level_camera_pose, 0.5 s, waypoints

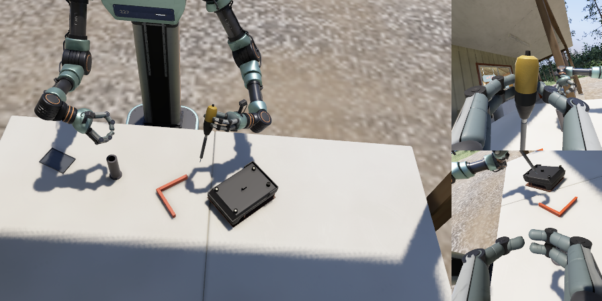R -316 1212 939, 82 57 4, -11 22 -97, 6, tips 0 -12 129, 12 11 130, -12 11 131. L 31 1115 941, -80 -46 -38, -54 30 78, 30, tips 0 23 144, 12 -25 146, -12 -25 146. Base. Camera 2164, 6 81 59, 100 -7 0
R421803485582557504489522403006t500500500i500500500m500500500 L508779485420454462446530578030t500500500i500500500m500500500 B500500500

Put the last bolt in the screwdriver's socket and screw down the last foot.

R418802486582557504489522403006t500499500m500499500 L533779472429468437431515571015t500476489i500519493m500519495
